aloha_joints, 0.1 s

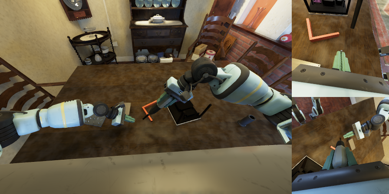R joints 82 46 -62 119 -88 76 -99, 411 -101 263, 0 54 -84, 24 82 52, 33. L joints 84 42 -100 99 104 -32 125, 429 61 70, -1 -71 -70, -100 5 -4, 2. Torso joints 473. Base. Camera 145 -5 629, 64 -4 -77, -6 -100 0
[1.459, 0.725, -1.744, 1.735, 1.811, -0.551, 2.179, 0.02, 1.432, 0.811, -1.082, 2.081, -1.543, 1.319, -1.736, 0.30, 0.473, 0.000, 0.000, 0.000]

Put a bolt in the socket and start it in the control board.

[1.456, 0.720, -1.748, 1.743, 1.808, -0.532, 2.241, 0.00, 1.408, 0.780, -1.087, 2.036, -1.565, 1.288, -1.944, 0.20, 0.474, 0.000, 0.000, 0.000]
